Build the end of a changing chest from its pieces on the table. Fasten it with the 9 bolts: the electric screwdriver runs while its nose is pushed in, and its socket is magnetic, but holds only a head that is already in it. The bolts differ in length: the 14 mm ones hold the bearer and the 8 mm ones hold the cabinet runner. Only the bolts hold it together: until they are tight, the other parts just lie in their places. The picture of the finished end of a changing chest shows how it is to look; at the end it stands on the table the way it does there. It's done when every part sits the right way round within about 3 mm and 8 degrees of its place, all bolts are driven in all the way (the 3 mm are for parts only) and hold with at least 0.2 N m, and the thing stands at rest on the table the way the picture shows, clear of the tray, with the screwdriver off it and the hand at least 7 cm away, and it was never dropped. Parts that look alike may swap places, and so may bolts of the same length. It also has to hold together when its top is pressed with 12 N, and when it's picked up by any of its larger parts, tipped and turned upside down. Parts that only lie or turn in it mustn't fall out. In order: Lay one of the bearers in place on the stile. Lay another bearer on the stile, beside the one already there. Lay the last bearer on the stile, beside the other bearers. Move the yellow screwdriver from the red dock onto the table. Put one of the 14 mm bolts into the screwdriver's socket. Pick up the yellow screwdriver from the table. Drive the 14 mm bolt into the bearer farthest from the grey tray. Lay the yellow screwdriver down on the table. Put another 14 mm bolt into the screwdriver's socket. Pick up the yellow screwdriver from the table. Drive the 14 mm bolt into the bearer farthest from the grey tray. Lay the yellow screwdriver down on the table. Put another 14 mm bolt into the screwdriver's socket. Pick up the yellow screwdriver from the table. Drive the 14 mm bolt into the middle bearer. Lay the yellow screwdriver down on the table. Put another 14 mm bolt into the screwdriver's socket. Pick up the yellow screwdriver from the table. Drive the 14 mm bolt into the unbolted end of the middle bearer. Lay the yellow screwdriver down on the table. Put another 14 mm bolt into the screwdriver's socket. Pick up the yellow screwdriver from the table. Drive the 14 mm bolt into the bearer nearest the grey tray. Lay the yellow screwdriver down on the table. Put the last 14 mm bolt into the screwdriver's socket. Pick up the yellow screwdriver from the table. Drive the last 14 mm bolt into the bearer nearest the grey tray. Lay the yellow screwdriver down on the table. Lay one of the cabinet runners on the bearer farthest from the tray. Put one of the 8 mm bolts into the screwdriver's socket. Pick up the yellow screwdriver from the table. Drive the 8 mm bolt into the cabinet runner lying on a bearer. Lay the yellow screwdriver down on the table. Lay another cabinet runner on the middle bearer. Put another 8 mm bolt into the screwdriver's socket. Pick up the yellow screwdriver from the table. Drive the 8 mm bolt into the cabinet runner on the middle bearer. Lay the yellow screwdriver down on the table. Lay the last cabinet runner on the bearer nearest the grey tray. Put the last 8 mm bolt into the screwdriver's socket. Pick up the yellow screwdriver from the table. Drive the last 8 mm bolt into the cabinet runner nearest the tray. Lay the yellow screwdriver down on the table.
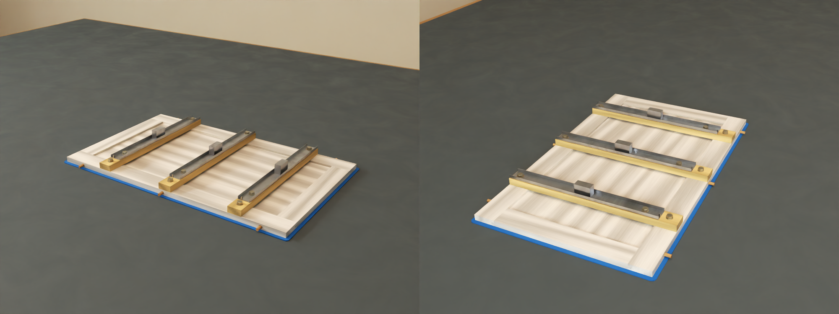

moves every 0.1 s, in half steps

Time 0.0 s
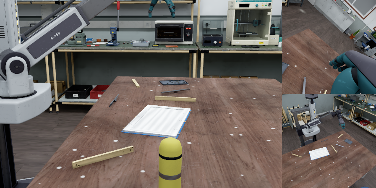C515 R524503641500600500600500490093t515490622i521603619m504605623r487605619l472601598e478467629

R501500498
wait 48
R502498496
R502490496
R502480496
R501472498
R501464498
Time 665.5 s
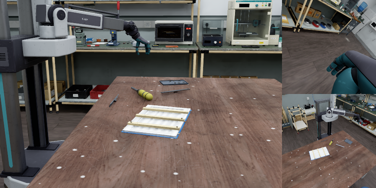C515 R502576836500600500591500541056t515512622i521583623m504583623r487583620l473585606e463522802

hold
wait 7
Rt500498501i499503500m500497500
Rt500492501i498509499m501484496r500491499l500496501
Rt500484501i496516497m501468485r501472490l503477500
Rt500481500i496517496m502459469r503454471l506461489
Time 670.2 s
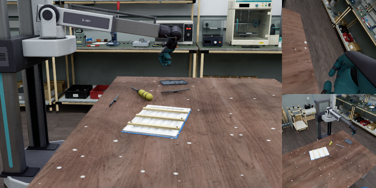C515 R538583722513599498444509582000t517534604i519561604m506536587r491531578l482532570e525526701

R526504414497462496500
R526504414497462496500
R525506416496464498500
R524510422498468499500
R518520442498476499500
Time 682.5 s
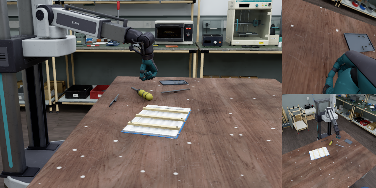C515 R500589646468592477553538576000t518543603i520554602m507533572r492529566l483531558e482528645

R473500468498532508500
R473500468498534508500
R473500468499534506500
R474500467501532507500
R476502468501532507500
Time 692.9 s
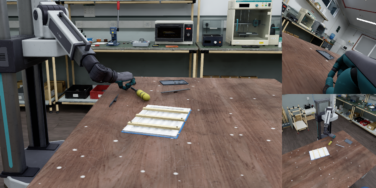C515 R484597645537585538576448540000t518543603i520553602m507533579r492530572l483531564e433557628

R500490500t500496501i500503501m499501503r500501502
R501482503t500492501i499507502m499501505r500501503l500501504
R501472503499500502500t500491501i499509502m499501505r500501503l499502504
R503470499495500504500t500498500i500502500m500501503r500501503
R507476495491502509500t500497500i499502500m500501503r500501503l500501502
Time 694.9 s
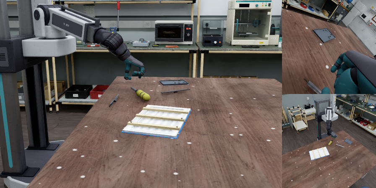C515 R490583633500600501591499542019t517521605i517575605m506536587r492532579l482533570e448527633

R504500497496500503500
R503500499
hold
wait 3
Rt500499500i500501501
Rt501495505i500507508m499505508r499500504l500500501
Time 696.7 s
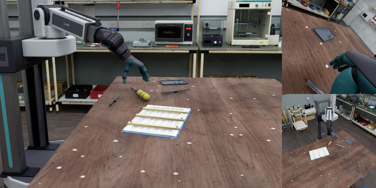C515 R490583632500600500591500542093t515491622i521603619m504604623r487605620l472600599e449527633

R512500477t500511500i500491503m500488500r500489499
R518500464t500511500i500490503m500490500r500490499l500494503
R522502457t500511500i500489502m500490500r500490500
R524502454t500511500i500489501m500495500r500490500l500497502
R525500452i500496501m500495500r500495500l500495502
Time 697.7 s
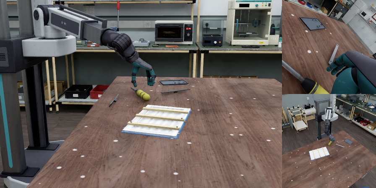C515 R500583612500600500591500542059t515510622i521583623m504583623r487584620l473586605e460528613

R510500485t500505500i500496500m500498500
Rt500510499i500494500m500497499
Rt500512499i500494500m500497499
Rt500498500i500503500m500501500
hold
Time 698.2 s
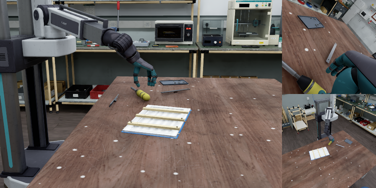C515 R501583609500600500591500542045t515519621i521577623m504580622r487584620l473585606e461528611

hold
hold
Rt500499500
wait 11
R498504499502502501500
R497512496502504501500
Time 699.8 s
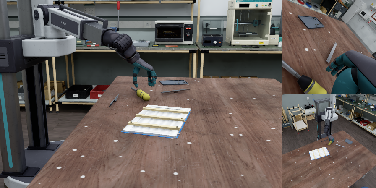C515 R501583609500600500591500541056t515512622i521583623m504583623r487584620l473585606e460528611

R494524495501506498500
R490534493501508498500
R491538495500508500500
R496536495
R499528497500502500500
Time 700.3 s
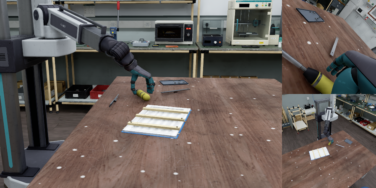C515 R499592607500600501593499536056t515512622i521583623m504583623r487584620l473585606e458535611

R500520500
R500510500
hold
hold
R502500501
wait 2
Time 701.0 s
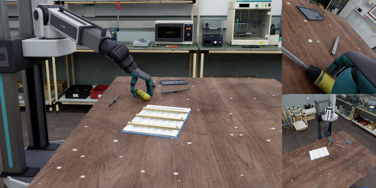C515 R499594607500600501593499536056t515512622i521583623m504583623r487584620l473585606e458537611

Rt500501500i500499500m500499500r500499500l500499500
Rt500504500i500496500m500495500r500495500l500496501
hold
Rt500504500i500496500m500495500r500495500l500499500
Ri500495500m500495500r500495500l500497501
Rt500502500m500495500r500495500
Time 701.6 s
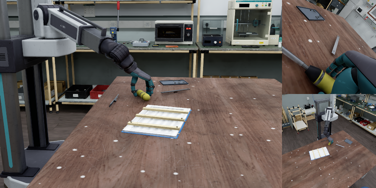C515 R499594607500600501593499536047t515516622i521579623m504577623r487578620l473582606e458537611

Rt500502500i500495500m500495500r500495500l500499500
Rt500502500i500494500m500495500r500494500l500497501
Rt500503500i500494500m500495500r500494500l500495501
Rt500504500i500494500m500495500r500494500
Rt499505500i500494500m500495500r500494500l500495501
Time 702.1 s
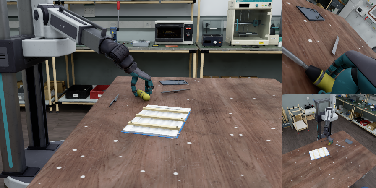C515 R499594607500600501593499536036t516519622i521570623m504569623r487570620l472576607e458537611

Rt499505500i500494500m500499500r500494500l500495500
Rt500501500i500498500m500499500r500499500
Rt500505499i500497499m500498499r500498499l500494500
Rt501510498i500495499m500496499r500497499l500492500
Ri500494499
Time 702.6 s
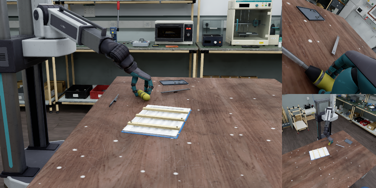C515 R499594607501600501593499536031t515521622i521567623m504568623r487567620l472569608e458537611

Rt501511498i500493499m500496499r500498499l500495500
hold
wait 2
Rr501499500
hold
hold
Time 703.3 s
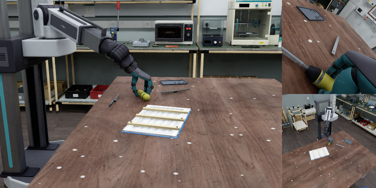C515 R499594607501600501593499536030t515522622i521566623m504567623r488567620l472563608e458537611

hold
Rt501514496i499492498m500495498r500498499
Rt502526491i499485496m500492497r500496499l501498500
Rt504538483i499478493m500488495r500495499l501497500
Rt504538483i499477493l501498500
Rt504538483i499476493m501487496r500495499l500498500
Rr500494499l500499500
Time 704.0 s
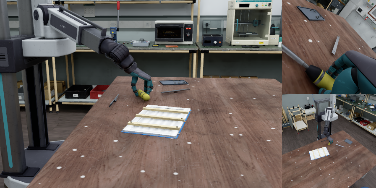C515 R499594607500600501593499536028t516524622i521566623m504566623r487566619l472562608e458537611

hold
Rm500487495
Rr501493498
hold
Rt504538482
hold
Rr500494498
hold
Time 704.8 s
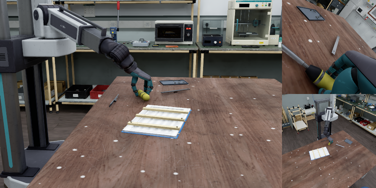C515 R499594607500600501593499536028t516524622i521566623m504566623r488566620l472562608e458537610

hold
hold
hold
Rt503538483
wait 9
Rm501487495
hold
hold
hold
hold
R502500501
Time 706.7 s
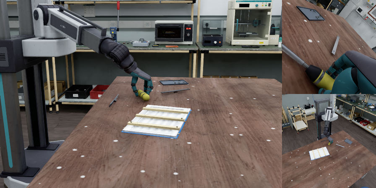C515 R499594607500600501593499536028t516524622i521566623m504566623r487566619l472562608e458537611

R502494501t502538483
R502482501
R501464498r501495499
R501446498
R500434500
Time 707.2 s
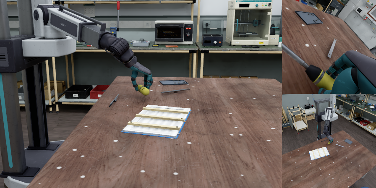C515 R499587607500600501593499536028t516524622i521566623m504566623r488566620l472562608e457532611

R501436503
R502452501r500494498
R502468501
hold
R502494501r501495499
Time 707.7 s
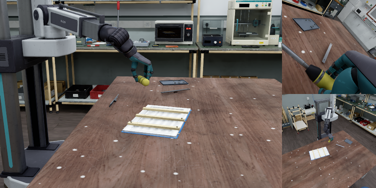C515 R499576607501600501593499536028t516524622i521566623m504566623r487565619l472562608e457522611

hold
hold
Rt501538483
Rr500494498 B503498500
B511490500
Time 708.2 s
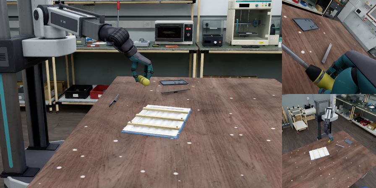C515 R499576607501600501593499536028t516524622i521566623m504566623r487565620l472562608e457522611

B523480500
R505504494 B533471500
B537467500
B536467500
B530473500
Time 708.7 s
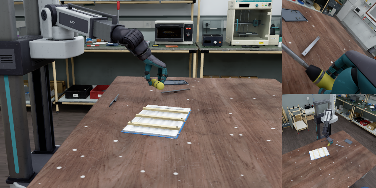C515 R516577589500600501593499536028t516524622i521566623m504566623r487565620l472562608e472523595

B519483500
hold
hold
hold
Rl499499500
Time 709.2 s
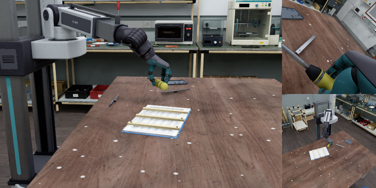C515 R518576587501600501593499536028t516524622i521566623m504566623r487565620l472562608e477522590

hold
hold
Rt500538483
Rr501495499l501500500
hold
hold
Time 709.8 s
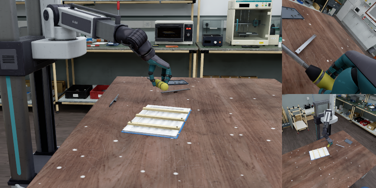C515 R518576587501600501593499536028t515524622i521566623m504566623r488566620l472562608e477523590

Rr501494498
hold
Rl500499500
R500498500500502500500t500534485i499478493m501488495r500495499
R496496495498506499500t499531488i499480495m501489496
R490492488494512499500t499529489i499481495m501490496r500496499
R482490482492518498500t499528490i499483496r500495499
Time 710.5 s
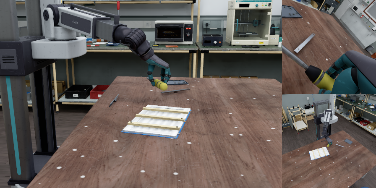C515 R518576586501600500594499533028t515523622i521566623m505566623r488566620l472562608e475522591

R476488477490524497500t500528490i499485496m500491497
R475488474487528498500t501528490i499487496m500493497r500496499
R475488474487528500500t501528491
R475488474487528500500t500527491
R473486473487528500500t500526491
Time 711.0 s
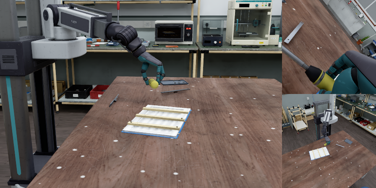C515 R511574579501599490599500511028t514522622i520565623m504566623r487566620l472562608e466519596

R473486473487528500500
R473488473486530502500i500486497
R475488474487530503500t500525492
R475488474487528503500
R475488474487528504500
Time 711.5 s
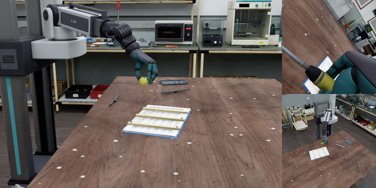C515 R503570570496597478598500481028t514522622i520566623m504566623r487566620l472562608e460517601

R476488472487528504500t501525492
R476486472487528504500m500492498
R476488472487528507500
R476488472487530507500l499500500
R476488472487530507500
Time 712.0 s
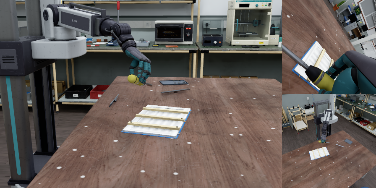C515 R495568562485594470590500456028t515522622i520566623m504566623r487565620l472561608e460516605

R476490472488528510500
R476490472488528510500l501500500
R476488472488530510500
R477488470490530511500
R477486470490528511500l500499500
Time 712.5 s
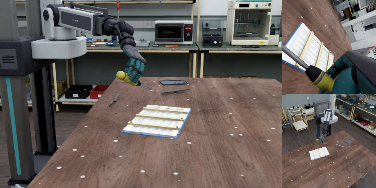C515 R488565554469589467575501434028t515522622i520566623m504566623r487565620l472562608e463515604

R477484470490528511500
R477484470490530511500
R479484471492530512500
R480484469494530512500
R478484469494528512500
